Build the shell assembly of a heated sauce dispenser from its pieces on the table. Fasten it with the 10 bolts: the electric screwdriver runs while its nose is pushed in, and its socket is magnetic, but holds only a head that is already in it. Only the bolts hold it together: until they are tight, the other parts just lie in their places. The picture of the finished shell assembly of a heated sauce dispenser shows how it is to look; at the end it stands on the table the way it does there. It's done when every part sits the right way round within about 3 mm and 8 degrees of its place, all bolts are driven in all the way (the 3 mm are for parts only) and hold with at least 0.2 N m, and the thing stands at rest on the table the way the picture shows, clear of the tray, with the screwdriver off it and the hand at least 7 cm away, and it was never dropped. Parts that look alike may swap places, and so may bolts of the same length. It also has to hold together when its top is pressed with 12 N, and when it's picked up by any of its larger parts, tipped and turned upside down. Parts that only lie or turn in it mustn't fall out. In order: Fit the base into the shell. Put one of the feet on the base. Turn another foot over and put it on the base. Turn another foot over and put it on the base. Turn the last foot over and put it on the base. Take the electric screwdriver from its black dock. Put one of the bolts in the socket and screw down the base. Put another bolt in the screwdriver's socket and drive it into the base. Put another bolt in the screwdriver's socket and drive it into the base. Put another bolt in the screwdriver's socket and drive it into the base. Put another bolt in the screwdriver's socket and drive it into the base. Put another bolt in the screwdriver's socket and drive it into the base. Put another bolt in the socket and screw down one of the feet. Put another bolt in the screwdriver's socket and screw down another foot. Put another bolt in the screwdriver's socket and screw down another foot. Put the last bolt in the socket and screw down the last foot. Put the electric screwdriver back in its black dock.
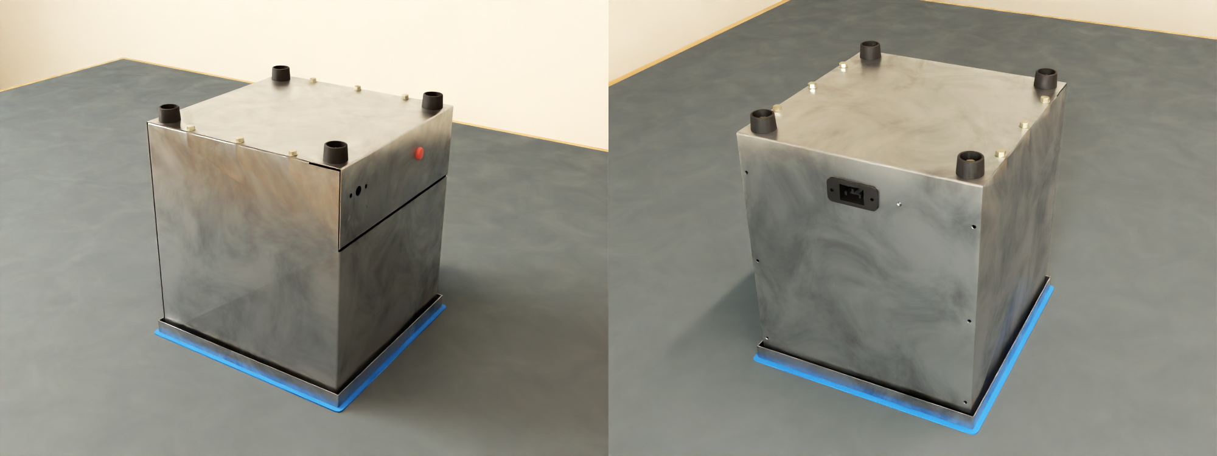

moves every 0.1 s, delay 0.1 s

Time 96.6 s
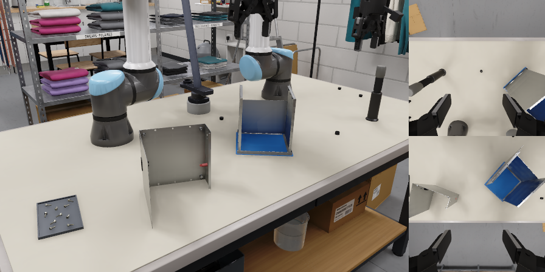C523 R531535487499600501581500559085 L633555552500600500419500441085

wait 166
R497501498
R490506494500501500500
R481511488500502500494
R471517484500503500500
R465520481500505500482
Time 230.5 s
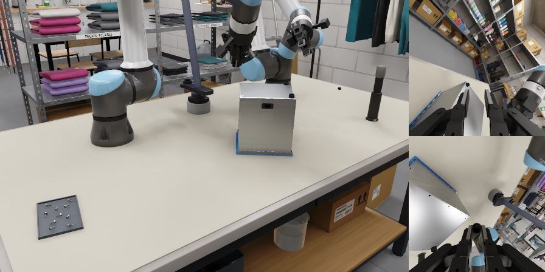C523 R526562543495580560431454555015 L585554554483528406445418485028

R506505510482495497500 L534502508507499498500
R505505509482495497500 L533502508507500498500
R505506510482495496500 L534501508507500499500
R506507511482495496500 L537499508507499499500
R507509513482494497500 L542500508508499498500
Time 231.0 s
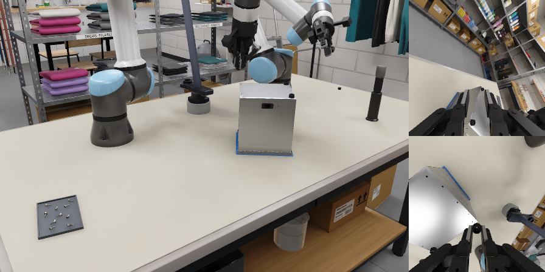C523 R529565549495595530423478560015 L604555558483539409444421476028

R507510514483495497500 L546502508509500498500
R508512514486496497500 L550503510510500498500
R507513512489497498500 L552503512511499498500
R504516509 L554504511511499498500
R502516505 L554505510511500498500
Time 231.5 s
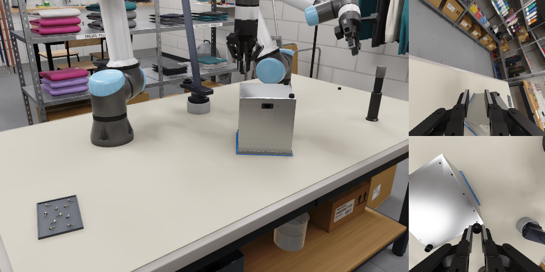C523 R534571555498600501417498556015 L629556563485553416441427465028

R501510501 L553505510511500498500
L553505511511500498500
L550506511511500498500
L548508513511499498500
L546510520511499497500
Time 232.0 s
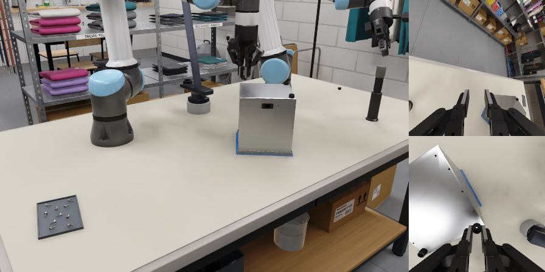C523 R534575556499600500417499556015 L658558568486568428438437453028

L542512529510500497500
L532515538510500498500
L522518546511500498500
L510518549511500497500
L503520552511500497500
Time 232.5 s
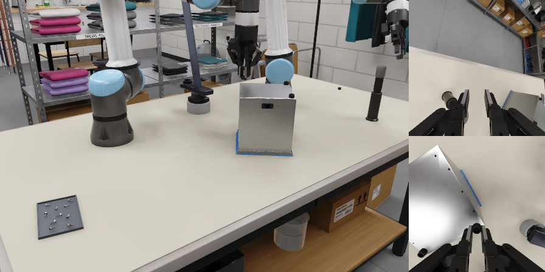C523 R534575556499600500417499556015 L677565585489581442436450442028

L498522551511500498500
L496523549511500498500
L495523549510501498500
L496523549510501498500
L495522550511500499500
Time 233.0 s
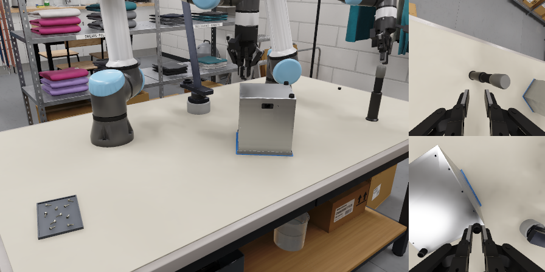C523 R534575556499600500417499556015 L678576612492590457433463435028

L495521550511500499500
L496521550510500498500
L496523550510500498500
L496523550510500498500
L498523551509501498500
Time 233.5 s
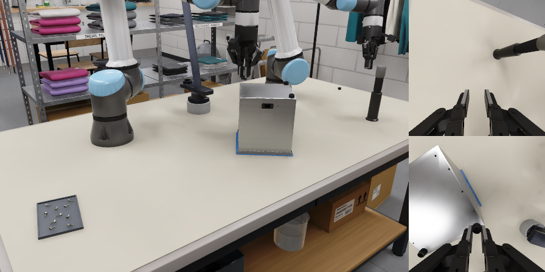C523 R534575556499600500417499556015 L676588640495596472432476430028

L499522552509500499500
L499521553509500499500
L497521552508500498500
L495523552508500498500
L495523551508500499500
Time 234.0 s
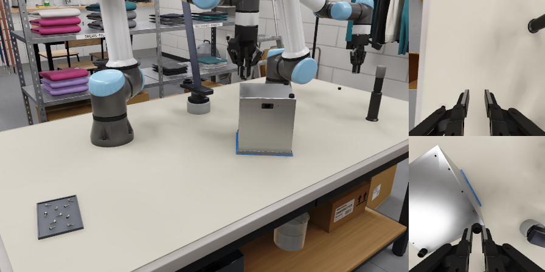C523 R534575556499600500417499556015 L675599668497599486431488428028

L496523550508500499500
L495523549507500498500
L494524546506500498500
L496524537505500499500
L498525527504500500500
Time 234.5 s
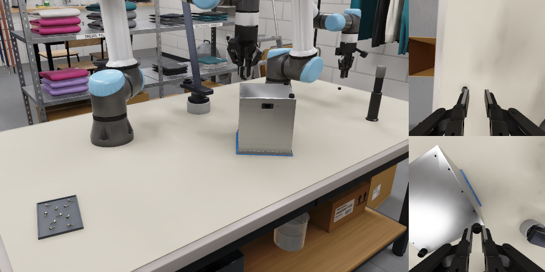C523 R534575556499600500417499556015 L673612695500600496431497428028

L500520515
L500515505
L500508500
hold
L500500500
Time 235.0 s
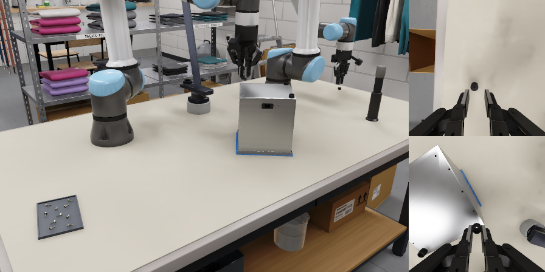C523 R534575556499600500417499556015 L672621703500600499431499428028

hold
hold
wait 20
R501503501 L502502501
R501507502 L503503502
R501508502 L503504501
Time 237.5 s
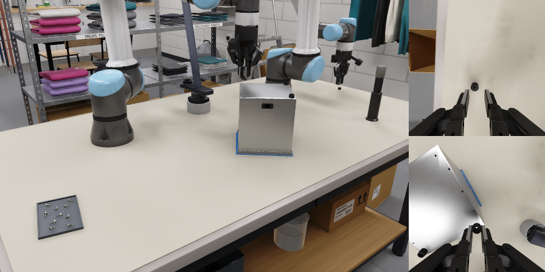C523 R534575556499600500417499556015 L673621703500600500431500428028

R500506501 L503505500
R500505500 L502506500
R500504499 L500506500500500500503
R500503499 L500506500
R500503500 L500506500500500499494
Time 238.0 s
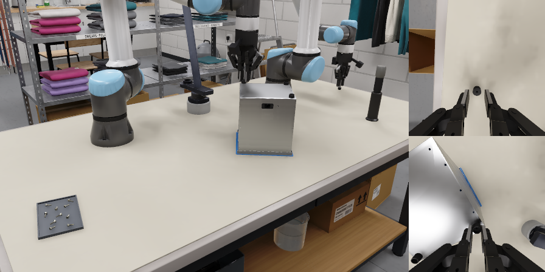C523 R535579557498600500417499556015 L674624703500600500431500428031

L500505500
L500503500
R500501500 L500502499
hold
L501501500
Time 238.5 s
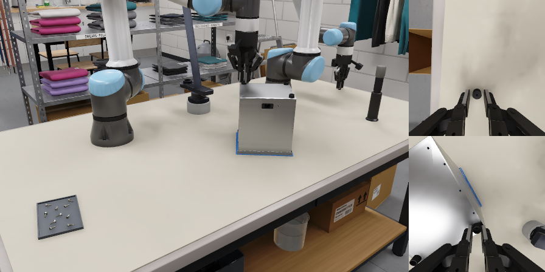C523 R535580557499600500417499556015 L674626703501600500431500428025

L500501500500500500486
hold
hold
hold
hold
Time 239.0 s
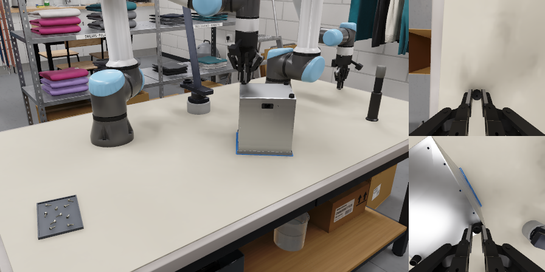C523 R535580557498600500417499556015 L674627703501600500431500428016

L500500501500500500494
hold
L501500500
hold
L500499500
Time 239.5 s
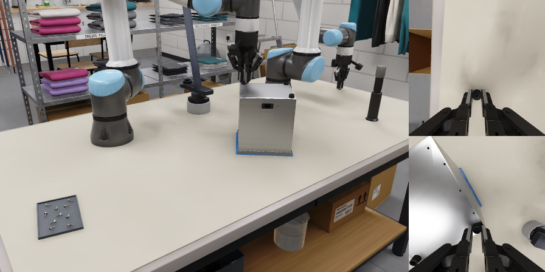C523 R535580557499600500417499556015 L674627703501600500431500428016

hold
hold
hold
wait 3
R500501500500499500514 L500495499
R500501501500499500512 L500485497
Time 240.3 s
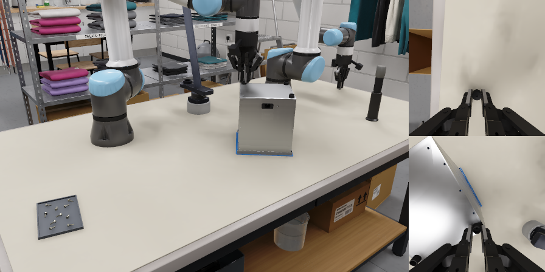C523 R535580557498600500417499556015 L674626703500600500431500428016

R500500501 L500475488499500501500
R500499500 L501471473497500501500
L502471462496500501500
R500498499 L502473455495500501500
R500495499 L502476451494500502500
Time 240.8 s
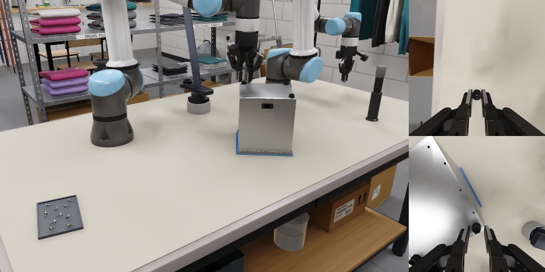C523 R535579557498600500417499555027 L674613690500600496431497428016

R500491500 L503479450493500502500
R500486500 L504481450492500502500
R499479500 L504481450492500501500
R497477496503502501500 L503481451492499501500
R494482490510503502500 L504478451492499501500
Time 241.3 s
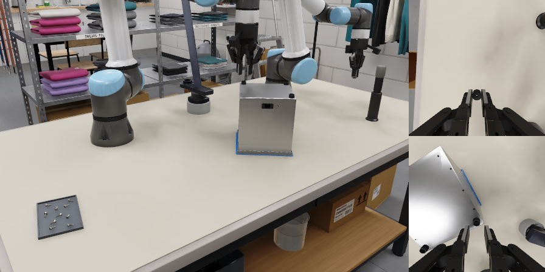C523 R534572557499600501417499556027 L675602664498599486431488428016

R492487486515504503500 L504478451491500502500
R492489485517505503500 L505479450491500502500
R493491486517506503500 L506479449490500502500
R493492488518505503500 L505478449490500502500
R493493490518505503503 L503478451490500502500
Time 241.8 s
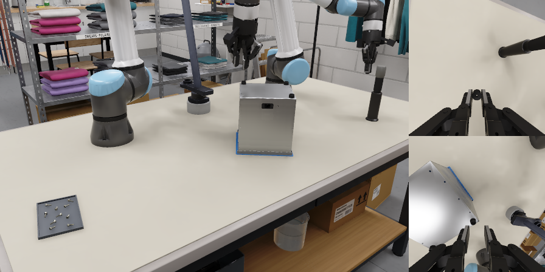C523 R530565550496596528423479560027 L677590637495596472432476431016

R494494489517505504500 L502477449490499502500
R494495489517505504500 L503478450490499502500
R494495490518505503500 L505480449490500502500
R494494491518505503503 L507480449489500502500
R494495490517505503503 L506479449489500501500
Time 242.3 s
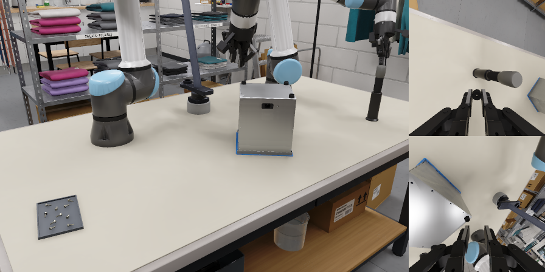C523 R527561545496582558430457557030 L679578610491590457434462435016

R494496490517505503495 L503478450489499501500
R494495490517505504500 L501479451489499502500
R494495490517504504500 L497480452489500502500
R494495490518504503500 L490480453489500502500
R494496489518505503500 L480481458489499502500
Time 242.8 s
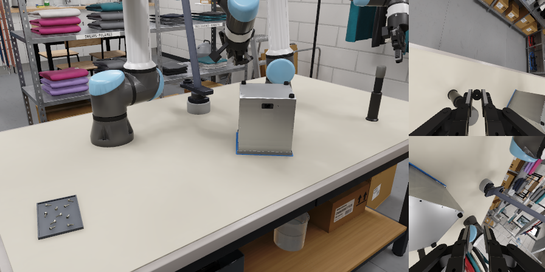C523 R523558539499560580438437547025 L678567584489580442436449443016

R494495488517505503500 L467484464489499502500
R494494488517505503500 L457488473488500502500
R494494489518504503500 L451492482489500502500
R494494488518504503500 L448495487489500502500
R493493487517505503500 L447496487489500502500
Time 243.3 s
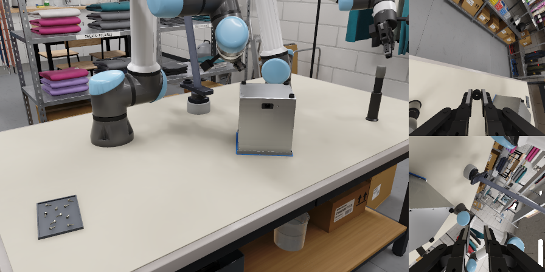C523 R520555533506532595445422530025 L657560569487567427438437453016

R492492485517505503500 L446497487490500502500
R492491485517504503500 L447496487490500502500
R491491484516504503500 L449495489490500502500
R488491485512503502500 L449496491490500502500
R490493492508501501500 L450497492490500502500
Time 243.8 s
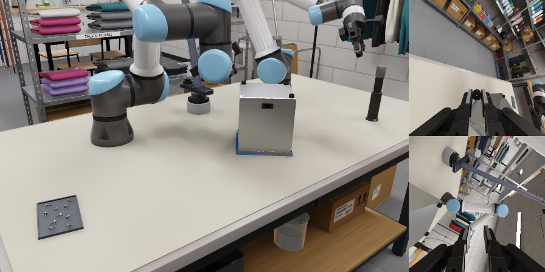C523 R515550525515504599451414510025 L629558563486553416441428464016

R495497504 L451497492491501502500
R500500511 L454497492492501502500
L459497492492501502500
L462498492493500502500
L464499492493500502500
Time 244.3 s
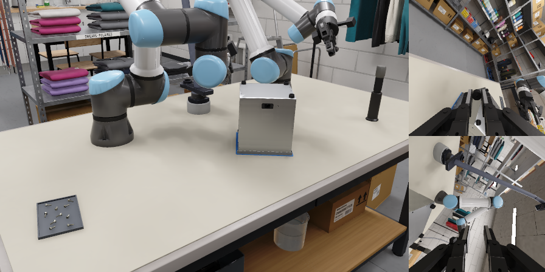C523 R514549526515499599451413506025 L605556559485540409443421475016

L466498492494501502500
L467497493494501501500
L465496492493501501500
L462494490493500501500
L458495489493500502500
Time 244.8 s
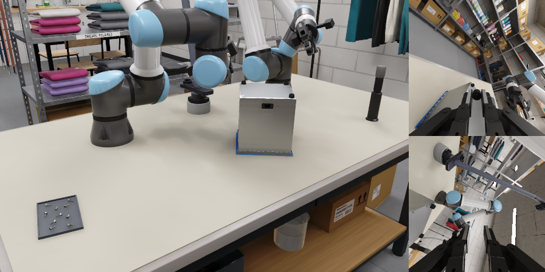C523 R514549526515499599451413506025 L585554555485529406445418484016

L452497488492500502500
L449497489491500502500
L450496490492500501500
L450495491493501501500
L447496492493501501500
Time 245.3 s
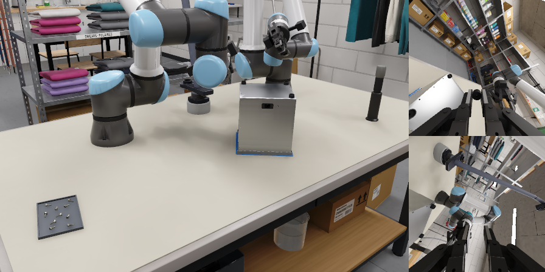C523 R514549526515499599451413506025 L559552550485516402448415494016

L446497492493500501500
L446497490493500501500
L447497489494500501500
L449497487495500501500
L454497485496500501500
